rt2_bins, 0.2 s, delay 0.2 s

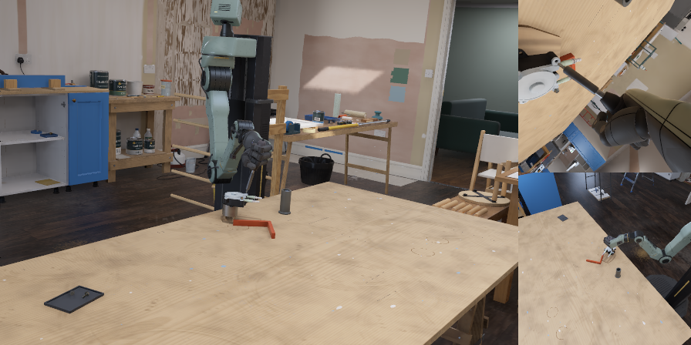R 449 512 233, 94 33 -5, -33 90 -27, 0, tips 44 75 124, 27 47 79, 7 47 79, -13 44 72. Base. Camera 1903 1707 615, -77 -60 -22, -63 77 7

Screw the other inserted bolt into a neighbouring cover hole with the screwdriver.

0 128 128 128 128 128 128 255 128 128 128 128 128 128 128 128 128 128 128 128 128 128 128
